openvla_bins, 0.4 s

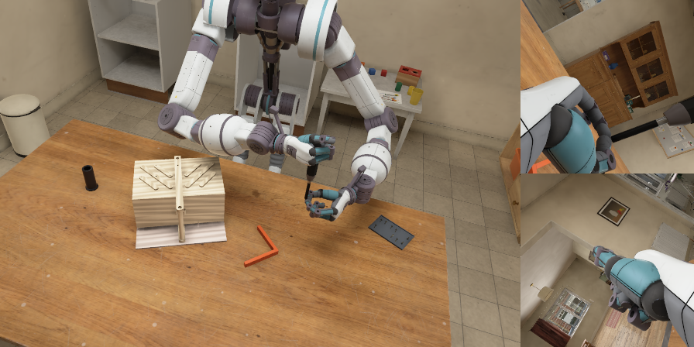R 238 -78 1205, 99 -8 7, 10 60 -80, 0, tips 85 117 98, 32 52 84, 7 44 70. L 144 90 1328, -98 -16 -13, 3 -73 68, 0, tips 24 -51 132, 28 -66 136, 9 -56 81. Base. Camera 1150, 8 -75 -65

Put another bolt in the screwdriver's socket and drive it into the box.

129 139 116 123 166 161 0 128 128 128 128 128 128 128 128 128 129 128 128 130 129 128 0 128 128 128 128 128 128 128 128 128 128 128 128
